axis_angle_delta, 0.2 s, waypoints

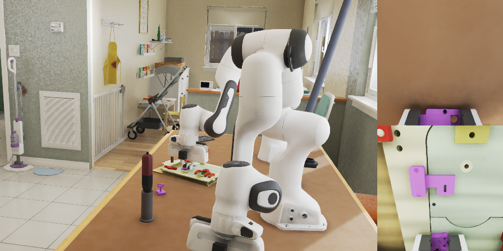R 458 4 37, 0 0 -100, -92 39 0, 17. L 242 755 18, 7 20 -98, -96 27 -1, 40. Camera 208 1623 590, 15 -96 -22, -99 -16 4

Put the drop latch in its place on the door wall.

right position: 0.0 0.1 -0.3; rotation: 0.68 -0.63 0.37 0.2; gripper: 2.5
left position: 0.0 0.0 0.0; gripper: 3.0
